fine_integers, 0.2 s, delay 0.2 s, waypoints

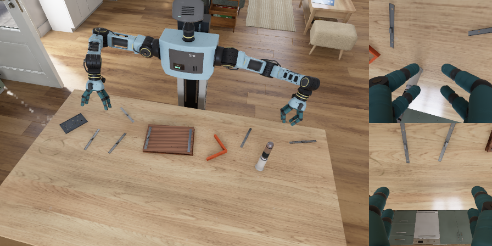R 484 -393 286, 47 0 -88, 0 100 0, 112, tips 19 -66 131, 19 66 131, -19 66 131, -19 -66 131. L 290 600 191, 37 -20 -91, -2 97 -22, 30, tips 18 23 131, 19 -23 131, -19 -23 131, -19 23 131. Base. Camera 1212 246 1166, -62 -15 -77, -22 97 -1
48428,-39324,28560,-11,26568,51,11170,1856,-6590,13114,1857,6580,13117,-1857,6577,13118,-1857,-6576,13119,29024,59964,19087,-831,27486,-3053,3009,1844,2288,13145,1857,-2342,13121,-1857,-2315,13127,-1857,2339,13127,0,0,0

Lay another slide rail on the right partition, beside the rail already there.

48420,-39311,28563,58,26617,37,11170,1856,-6583,13116,1857,6567,13122,-1857,6567,13122,-1857,-6567,13122,26953,69224,12813,-2784,27376,-863,3023,1844,2300,13149,1857,-2345,13116,-1857,-2277,13169,-1857,2344,13123,-87,-37,-4
